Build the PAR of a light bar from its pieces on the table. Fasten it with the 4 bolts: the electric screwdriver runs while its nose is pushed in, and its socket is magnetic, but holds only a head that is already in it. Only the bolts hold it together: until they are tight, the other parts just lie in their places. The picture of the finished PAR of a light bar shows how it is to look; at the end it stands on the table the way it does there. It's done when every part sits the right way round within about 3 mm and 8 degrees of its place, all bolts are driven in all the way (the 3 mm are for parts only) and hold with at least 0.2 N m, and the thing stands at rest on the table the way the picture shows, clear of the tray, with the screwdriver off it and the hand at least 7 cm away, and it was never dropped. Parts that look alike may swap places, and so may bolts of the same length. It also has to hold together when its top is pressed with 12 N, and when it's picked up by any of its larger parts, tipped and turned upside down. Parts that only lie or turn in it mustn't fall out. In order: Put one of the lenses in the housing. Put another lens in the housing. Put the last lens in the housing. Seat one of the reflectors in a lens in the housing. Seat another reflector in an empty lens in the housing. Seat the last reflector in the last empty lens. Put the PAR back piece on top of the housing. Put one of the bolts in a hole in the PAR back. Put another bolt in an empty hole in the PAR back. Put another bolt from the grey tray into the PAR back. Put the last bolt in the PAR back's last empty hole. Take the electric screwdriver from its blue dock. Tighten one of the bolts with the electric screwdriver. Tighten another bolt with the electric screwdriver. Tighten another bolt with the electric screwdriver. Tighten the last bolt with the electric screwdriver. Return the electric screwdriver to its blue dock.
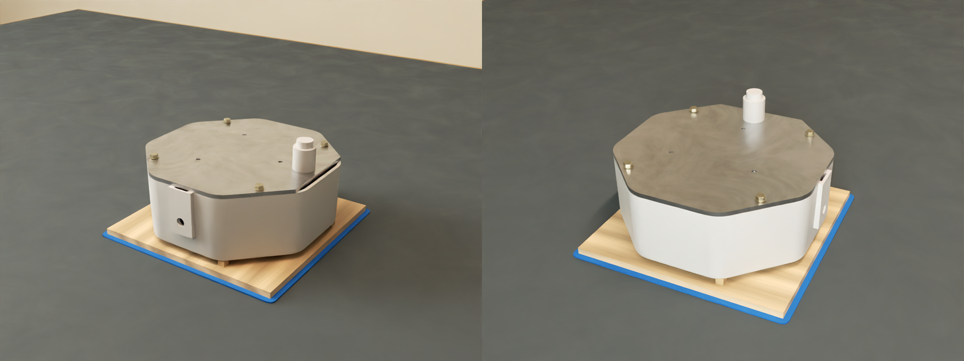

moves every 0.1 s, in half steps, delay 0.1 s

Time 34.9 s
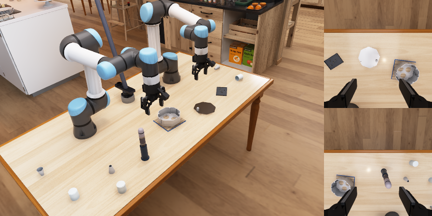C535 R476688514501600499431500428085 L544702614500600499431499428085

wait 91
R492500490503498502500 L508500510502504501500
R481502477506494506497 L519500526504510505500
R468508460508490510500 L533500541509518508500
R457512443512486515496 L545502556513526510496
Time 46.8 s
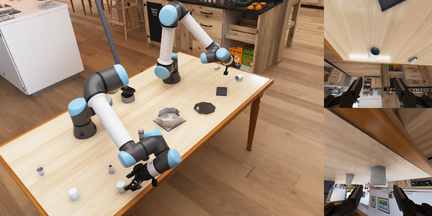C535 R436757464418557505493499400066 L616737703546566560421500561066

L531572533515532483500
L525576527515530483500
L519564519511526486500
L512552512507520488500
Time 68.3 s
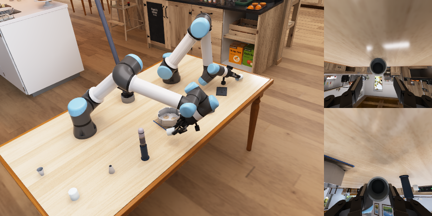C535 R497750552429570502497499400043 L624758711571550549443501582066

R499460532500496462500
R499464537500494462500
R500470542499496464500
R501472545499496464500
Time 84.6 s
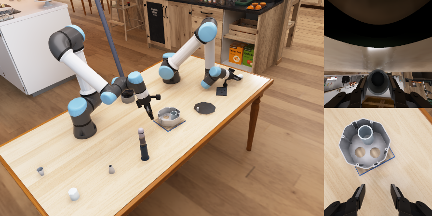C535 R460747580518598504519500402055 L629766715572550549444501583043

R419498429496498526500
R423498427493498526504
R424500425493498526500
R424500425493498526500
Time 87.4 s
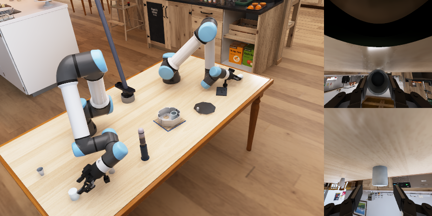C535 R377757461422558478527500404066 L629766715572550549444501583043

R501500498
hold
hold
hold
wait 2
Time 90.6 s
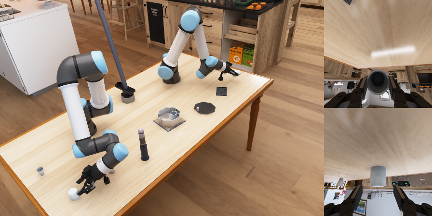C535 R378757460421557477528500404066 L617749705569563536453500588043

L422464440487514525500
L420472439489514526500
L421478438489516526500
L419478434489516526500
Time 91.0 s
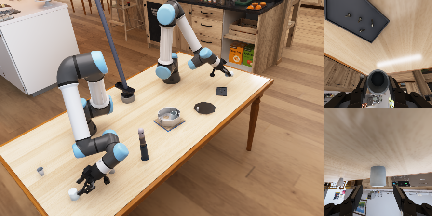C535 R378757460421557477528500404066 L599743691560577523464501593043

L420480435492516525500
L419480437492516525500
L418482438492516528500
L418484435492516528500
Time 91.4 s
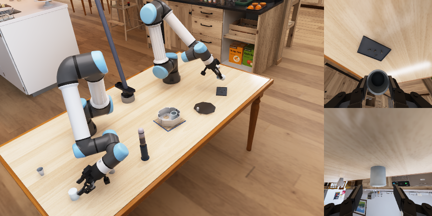C535 R378757460421557477528500404066 L581739677547588512475500597043

L419488434493516526500
L419490434495516527500
L419494434495516527500
L418496435495516527500
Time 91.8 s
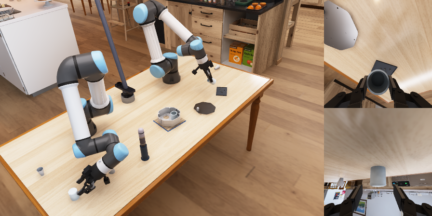C535 R378757460421557477528500404066 L562737662530595504487500599043

L417496437498516527500
L418494435498516527500
L420496435498516527500
L420498435499516528500
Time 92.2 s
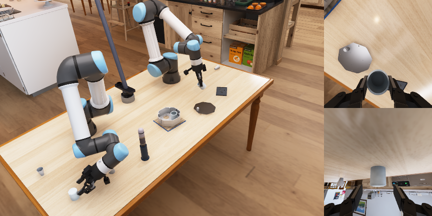C535 R378757460421557477528500404066 L544736649512599500499500600043

L420502435499514528500
L420506435499514528500
L420508435501516529500
L420506435502516527500
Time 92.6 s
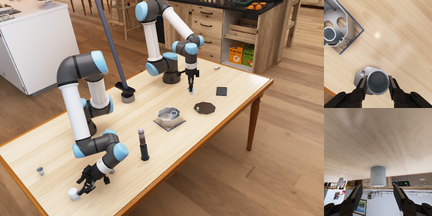C535 R378757460421557477528500404066 L528736637495600501509500600043

L421506433502516527500
L418510431502516527500
L419512434504516528500
L420512435505514526500
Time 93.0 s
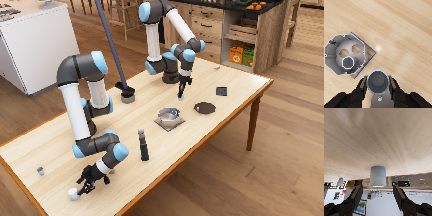C535 R378757460421557477528500404066 L507738621474596506523500597043

L422516436505514526500
L426524441506514525500
L435528449505512522500
L452524459503510518500
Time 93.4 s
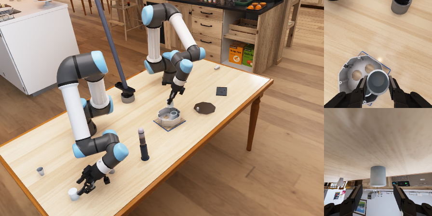C535 R378757460421557477528500404066 L491742609459590515533499594043

L471518471502506513500
L489510484
hold
L501502498
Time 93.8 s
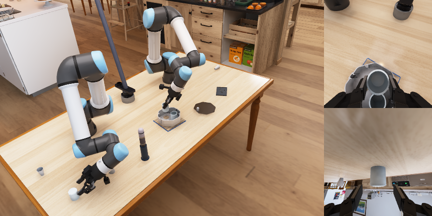C535 R378757460421557477528500404066 L487744605455587517536501593043

hold
hold
L501500498
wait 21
L500502500
L500512500501500498500
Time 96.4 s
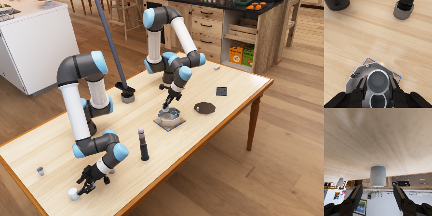C535 R378757460421557477528500404066 L487744605455588517536501593043

L500528500500500496500
L497542501499502495500
L497546501499502495500
L499544502
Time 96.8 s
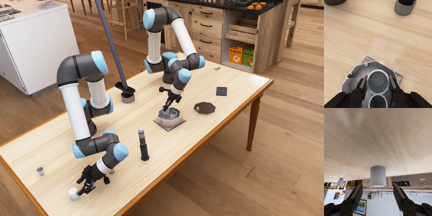C535 R378757460421557477528500404066 L486751605457589517537500593043

L500536500
L500520500
L502510501
L502504501
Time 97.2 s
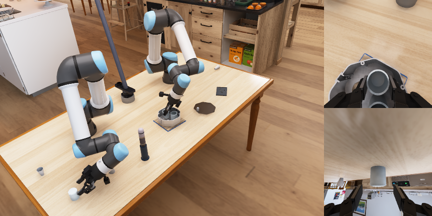C535 R378757460421557477528500404066 L486758605458589517537499593043

L500504500
hold
L497504501
hold
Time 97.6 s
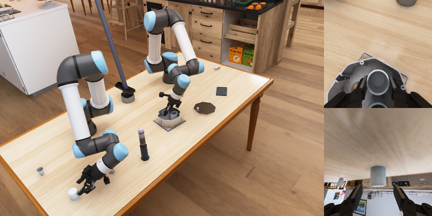C535 R378757460421557477528500404066 L487758605458589517537499593043

L497504501501500503500
hold
L499504502501498503500
L500502500501500503500
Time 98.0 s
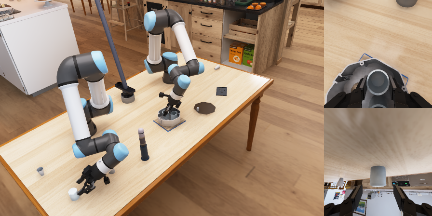C535 R378757460421557477528500404066 L486759605457589518537499593043

L502502501502500504500
hold
L500500500
hold
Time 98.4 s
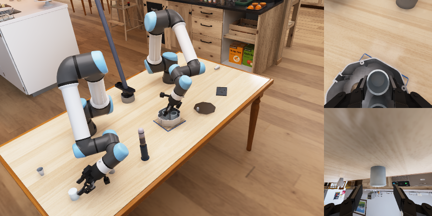C535 R378757460421557477528500404066 L486759605455588518536499593043

hold
hold
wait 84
L500502500500500500515
R497506498 L500502500500500500507
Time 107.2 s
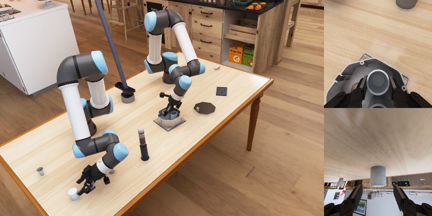C535 R378757460421557477528500404066 L486759605455588518536499593048

R489514495
R480524495 L500488500
R475528494 L500470500
R478526494500498500500 L506458509498494499500
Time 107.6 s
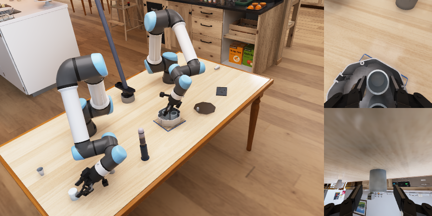C535 R375761459421557477527500404066 L486757605455588518536499593050

R480524495 L515456521499484497500
R486516496 L522466532499476497500
R494508499500500500464 L529478541499468497500
L533490546500464496500
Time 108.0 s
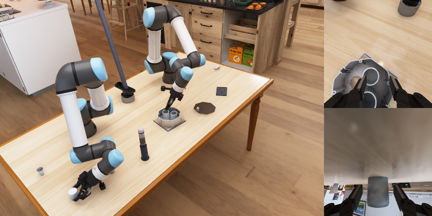C535 R371766458421557477528500404058 L491749612455589509519500598050

L533494546500464496503
L533494546500466496503
L533496546500466493496
L534496549500464493500
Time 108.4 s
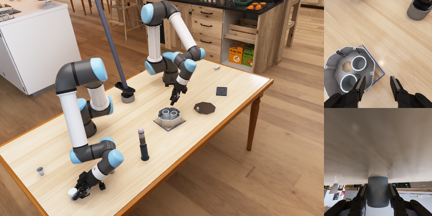C535 R371766458421557477528500404042 L498747621456590498495500600051

L533496546500464496500
L533498546502464497500
L534498549503466495500
L534498549501466494500
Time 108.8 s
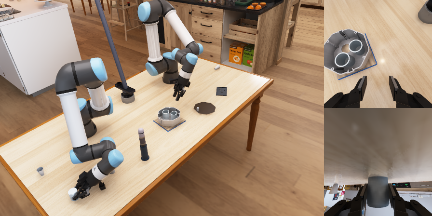C535 R371766458421557477528500404042 L506747633462591486464500593049

L533498546503464495500
L533498546503464495500
L534498549503466495500
L534500549503466495500
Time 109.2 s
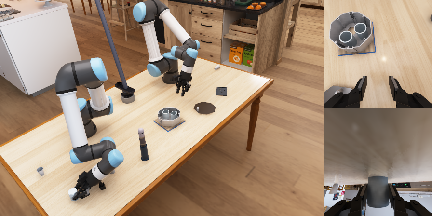C535 R371766458421557477528500404042 L513746644470593477440500580049

L535500547506464494503
L536498548506464494500
L535498547505466496500
L534500549505464496500
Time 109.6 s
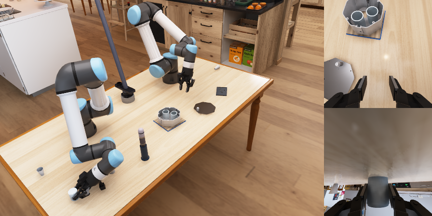C535 R371766458421557477528500404042 L521746654480594472421501561049

L534500549505464496503
L534498549504466498496
L534498549505466499500
L536498548507464497500
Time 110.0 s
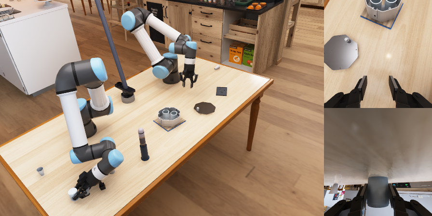C535 R371766458421557477528500404042 L527746664488595470408501540047

L535500550507464497500
L534500549505464499500
L534500549505464499500
L534500551507464500500
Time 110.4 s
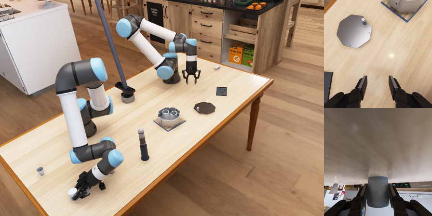C535 R371766458422558477528500404042 L536746676498596472400501510047

L535500550507466500503
L534500549504466500500
L534500549504464500495
L535500550507464500500
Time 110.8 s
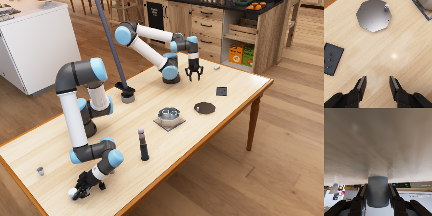C535 R371766458422558477528500404042 L544746687505597475402501483045

L534500551506464501500
L532500548504464500500
L534502549504464500500
L534502549505466503500
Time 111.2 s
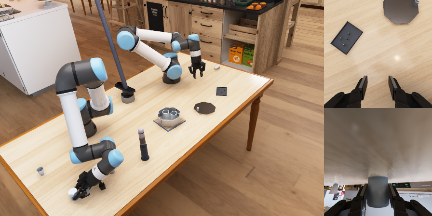C535 R371766458421557477528500404042 L550746697510597480409501459046

L532502550505464503500
L532502550504464500503
L534500549504464500503
L532502548505464503495
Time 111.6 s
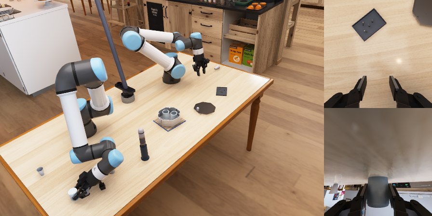C535 R371766458421557477528500404042 L558747708513598486423501436049

L532502548505466503495
L532502550503464502500
L534502549503464502500
L534502549503464502500
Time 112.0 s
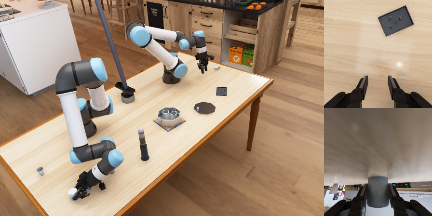C535 R371766458421557477528500404042 L566747721513599492447500415044

L534502549502464504500
L534504549502464504500
L532504550503464502500
L531504549502466504500
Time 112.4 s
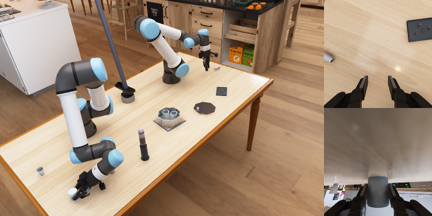C535 R371766458421557477528500404042 L572748730512599496469500405044

L532504548502464504500
L533504546501464503500
L534504549501464503500
L532504548501466503500
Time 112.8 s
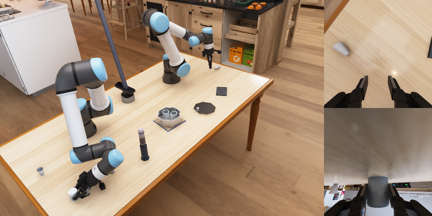C535 R371766458421557477528500404042 L580749743509600499499499400044

L532506548501464503500
L532508548501464503500
L532508550501464503500
L532508548500464504500
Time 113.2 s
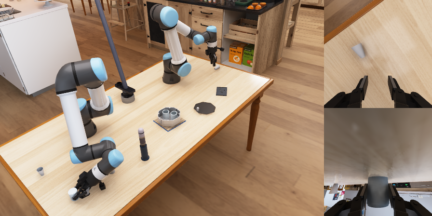C535 R371766458421557477528500404042 L587750754506600501527499404044

L532510548499464502500
L532512548499466502500
L531512545499466502500
L526512537499470502500
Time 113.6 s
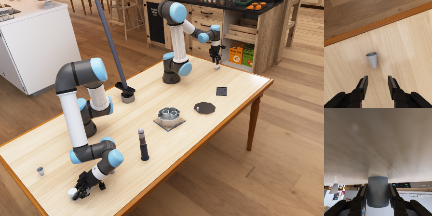C535 R371766458421557477528500404042 L593752763503600501549499413044

L519510530498476499500
L512506519498486499500
L505502508500496500500
hold
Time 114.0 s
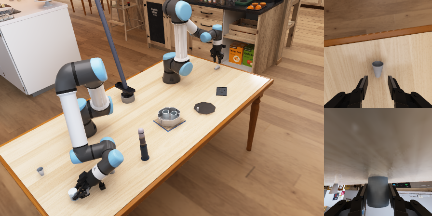C535 R371766458421557477528500404042 L597754769503600500562498421044

hold
hold
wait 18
R502494501
R504480505499502497500
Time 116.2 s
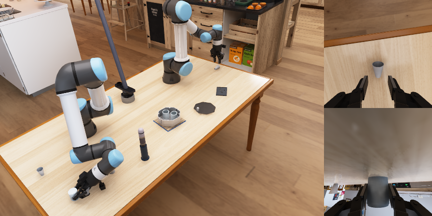C535 R371766458421557477528500404042 L597754769503600500561498421044

R511464513501504491500
R525454532504510482500
R541450548506518475500
R550454561508520472500
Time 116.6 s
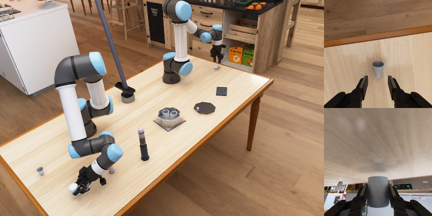C535 R375757463426564481523498403042 L597754769503600500561498421044

R554462568507522469500
R558472570505522468500
R561476573504522467500
R562482575504522467500
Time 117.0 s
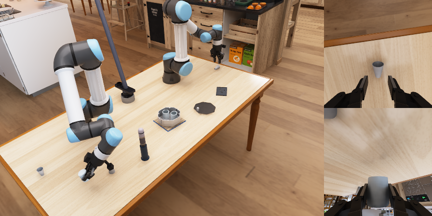C535 R385750476438578492510498401042 L597754769503600500561498421044

R561484577504522467500
R559488576501520468500
R559492572499520467500
R561494573499522467500
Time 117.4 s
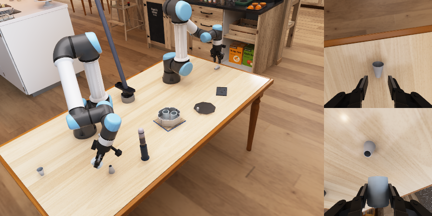C535 R398747493458591501494498400042 L597754769503600500561498421044

R563496574498522468500
R565498577495520469500
R565498575494520468500
R565500575492520467500
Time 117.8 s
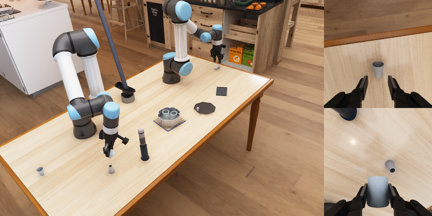C535 R413746512483598503477498403042 L597754769503600500561498421044

R563502576492520467500
R562506575491520469500
R561508573490520470500
R563510574488520469500
